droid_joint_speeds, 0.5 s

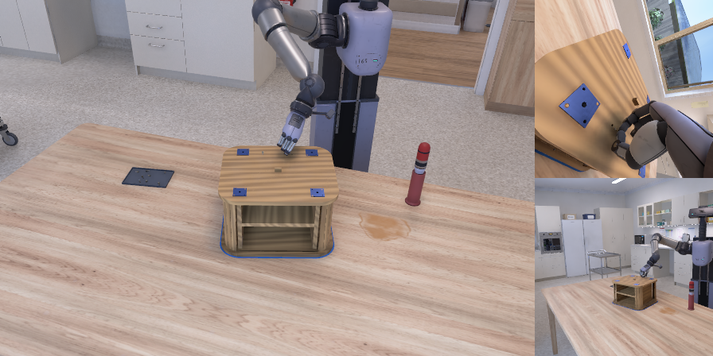R joints 135 51 23 103 64 57 -109, 529 -350 190, -13 -32 -94, 93 -37 0, 0, tips 15 34 90, 16 45 91, 5 37 57, -8 35 51. Torso joints 779. Base. Camera 1715 -548 912, -82 10 -56, 12 99 1

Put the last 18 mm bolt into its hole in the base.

[-0.02, -0.02, 0.01, 0.00, 0.00, 0.00, 0.02, 1.00, 0.000, 0.000, 0.000, 0.000, 0.000, 0.000, 0.000, 0.002, -0.007, 0.000, 0.002, -0.006, 0.000, 0.000, 0.000, 0.000]
